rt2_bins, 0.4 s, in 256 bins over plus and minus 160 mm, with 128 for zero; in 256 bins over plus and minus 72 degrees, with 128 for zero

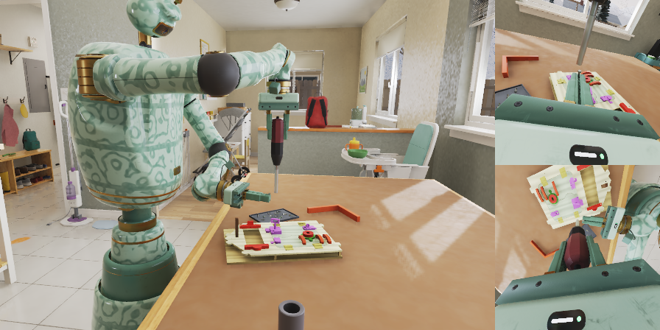R 481 -48 304, 0 1 -100, -98 -17 0, 34. L 451 -42 110, 98 -17 -7, -17 -99 0, 2. Base. Camera 536 -993 410, -15 97 -20, 99 15 0

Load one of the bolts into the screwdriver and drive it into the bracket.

0 128 128 128 128 128 128 198 132 128 127 128 128 128 255 128 128 128
